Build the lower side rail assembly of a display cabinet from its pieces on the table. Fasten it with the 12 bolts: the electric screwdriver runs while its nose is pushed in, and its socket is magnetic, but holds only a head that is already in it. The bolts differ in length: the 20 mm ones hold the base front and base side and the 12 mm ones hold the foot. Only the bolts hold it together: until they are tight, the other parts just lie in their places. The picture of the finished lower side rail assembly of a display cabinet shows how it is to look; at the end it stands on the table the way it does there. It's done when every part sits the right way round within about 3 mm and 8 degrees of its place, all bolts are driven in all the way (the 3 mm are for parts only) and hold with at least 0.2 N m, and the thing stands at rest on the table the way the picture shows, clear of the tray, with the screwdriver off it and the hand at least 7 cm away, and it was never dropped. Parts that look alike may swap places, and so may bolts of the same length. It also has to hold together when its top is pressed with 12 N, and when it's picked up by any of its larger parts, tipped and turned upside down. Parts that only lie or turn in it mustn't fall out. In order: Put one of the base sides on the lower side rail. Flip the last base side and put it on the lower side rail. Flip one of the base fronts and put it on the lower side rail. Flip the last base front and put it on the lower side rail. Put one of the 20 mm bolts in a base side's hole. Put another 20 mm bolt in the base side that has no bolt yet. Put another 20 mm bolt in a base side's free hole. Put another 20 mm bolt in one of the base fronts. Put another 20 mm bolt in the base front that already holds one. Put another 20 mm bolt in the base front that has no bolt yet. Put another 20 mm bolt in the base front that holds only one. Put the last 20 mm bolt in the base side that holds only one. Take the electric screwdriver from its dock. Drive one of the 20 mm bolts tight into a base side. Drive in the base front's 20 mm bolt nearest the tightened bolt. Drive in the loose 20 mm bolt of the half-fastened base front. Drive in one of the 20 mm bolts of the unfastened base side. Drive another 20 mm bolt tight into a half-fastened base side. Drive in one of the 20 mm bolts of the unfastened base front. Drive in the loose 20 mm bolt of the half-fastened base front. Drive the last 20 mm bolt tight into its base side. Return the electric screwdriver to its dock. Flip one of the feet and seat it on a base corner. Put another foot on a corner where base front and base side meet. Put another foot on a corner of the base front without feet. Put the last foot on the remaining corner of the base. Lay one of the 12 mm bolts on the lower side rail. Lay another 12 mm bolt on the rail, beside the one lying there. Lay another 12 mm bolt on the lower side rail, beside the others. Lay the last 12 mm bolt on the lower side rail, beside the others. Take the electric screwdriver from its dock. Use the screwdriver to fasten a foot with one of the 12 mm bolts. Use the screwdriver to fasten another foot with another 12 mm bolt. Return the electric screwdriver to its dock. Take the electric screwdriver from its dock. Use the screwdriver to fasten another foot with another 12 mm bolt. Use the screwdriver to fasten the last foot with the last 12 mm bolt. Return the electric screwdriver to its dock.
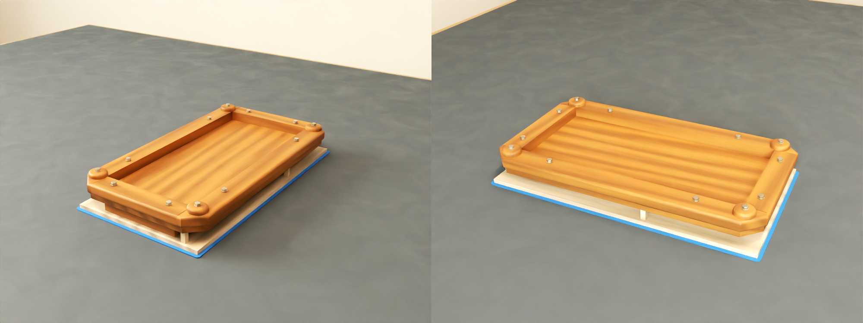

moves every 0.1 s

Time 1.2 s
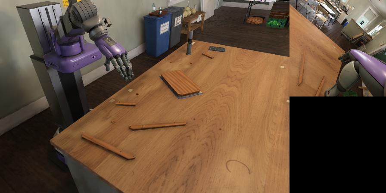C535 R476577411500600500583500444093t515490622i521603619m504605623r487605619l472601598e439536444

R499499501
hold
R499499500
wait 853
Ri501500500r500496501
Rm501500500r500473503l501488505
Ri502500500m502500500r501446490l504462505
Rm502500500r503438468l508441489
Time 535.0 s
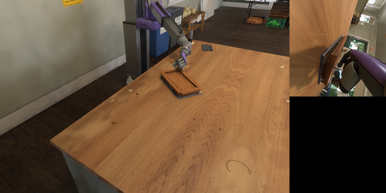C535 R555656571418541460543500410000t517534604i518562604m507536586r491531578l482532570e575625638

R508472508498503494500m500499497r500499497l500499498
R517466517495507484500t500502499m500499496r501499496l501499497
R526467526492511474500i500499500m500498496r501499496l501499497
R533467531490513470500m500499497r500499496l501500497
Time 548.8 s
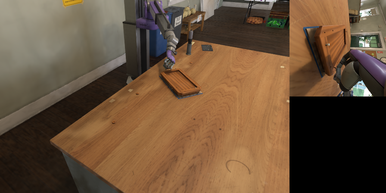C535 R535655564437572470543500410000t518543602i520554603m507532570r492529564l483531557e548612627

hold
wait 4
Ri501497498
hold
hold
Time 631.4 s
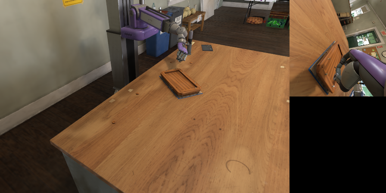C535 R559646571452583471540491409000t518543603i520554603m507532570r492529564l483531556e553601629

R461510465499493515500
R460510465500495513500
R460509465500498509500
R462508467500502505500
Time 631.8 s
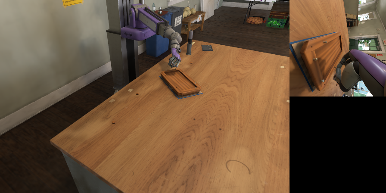C535 R542649556441573467548499412000t518543603i520554603m507532570r492529564l483531556e543605618

R469509472500505503500
R480511482
R490512491500502500500
hold
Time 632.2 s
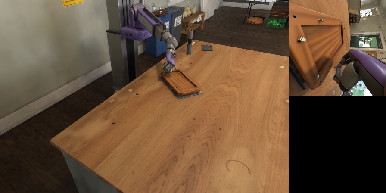C535 R532654548437572470544501410000t518543603i520554603m507532570r492529564l483531556e538609609

R500502500
hold
hold
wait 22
Ri501497499
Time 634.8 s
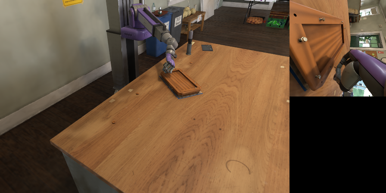C535 R532654548438572470544500410000t518543603i520554603m507532570r492529564l483531556e538610609

hold
hold
Rt501506495i500497498
hold
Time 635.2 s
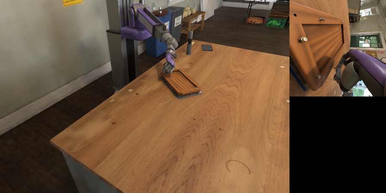C535 R532654548438572470544500410000t518544602i520554603m507532570r492529564l483531556e538610609

Rt501505496
Rt501504497
R500500500499500502500t500501501m500500501l501500502
R501500501496501508500m500500502
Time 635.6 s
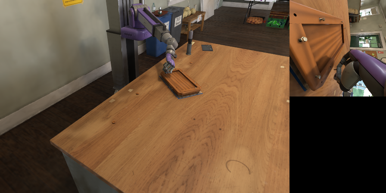C535 R532654548437572470544500410000t518545601i519555604m507532570r492529564l483531556e539610609

R501501501494501513500t500500501m500500503r500501500l500500503
R502502501493500515500i501497497m500501503r500500501l500500504
R502502501492500515500i501497498m500501503r500500502
R502502501492500515500t501500501m500501503r500500502l501500504
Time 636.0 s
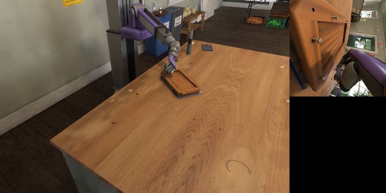C535 R533655548425555464543500410000t517544601i520555604m507533573r492529566l483531559e545617611

R501502501493500514500i500498498m500500503r499500502
R501503501495500510500t500499501m500500503l500500503
R500503500497500505500m500500503r500500501l500500503
R500502500499500502500
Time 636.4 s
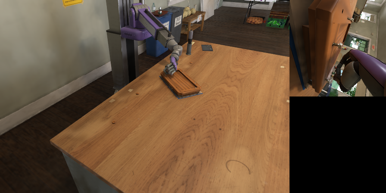C535 R533656548418541461543499410000t518543603i520554602m507533577r492529569l483531562e548624613

Rm500501502r500500501
Rl501500502
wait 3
Rm500500501
hold
R499500501
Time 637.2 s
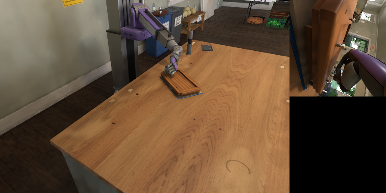C535 R533656548417540461543500410000t518543603i520554602m507534579r492529571l483531564e549624613

R499501501
hold
R500501500
R500501500
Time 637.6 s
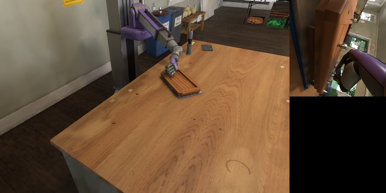C535 R533657548417540461543500410000t518543603i520554602m507534580r492529571l483531564e549625613

R500501500
hold
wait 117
R500500501l500500501
Ri500499500r500499500l500499500
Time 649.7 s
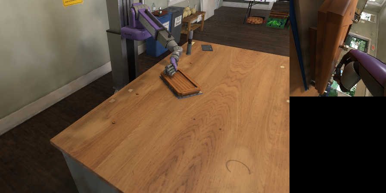C535 R533657548417540461543500410000t518543603i520554602m507534580r492529571l483531564e549625613

Rt500499500i500501500r501500500l501500500
R499500500r500501500l501500500
Rt500498500i500502500r500501500l500501500
Rt500495501i499505502m500501503r499501503l500500502
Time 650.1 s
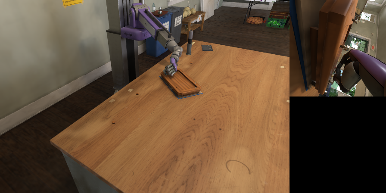C535 R533657548417540461543500410000t518541603i520555602m507534580r492530572l483531564e549625613

R500499500l499501504
Rm499502505r499501504l499501506
Rm499502504r500501503l500502505
Rt500499500m500501504r500501503l500501502
